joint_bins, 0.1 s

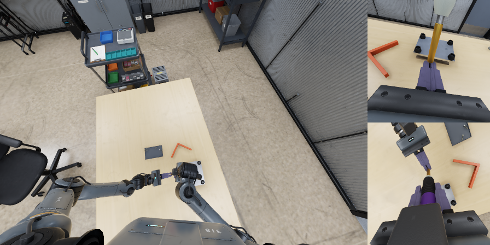R joints -18 1 -53 112 56 -91 -96, 196 43 276, -8 28 -96, 100 1 -8, 29. L joints 16 42 -106 75 26 26 -151, 180 99 123, 25 -87 -43, -96 -28 0, 3. Torso joints 708. Base. Camera 216 4 1056, 36 2 -93, 7 -100 0

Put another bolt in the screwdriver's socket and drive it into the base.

128 128 128 128 128 128 128 0 128 128 128 128 128 128 128 0 128 128 128 128
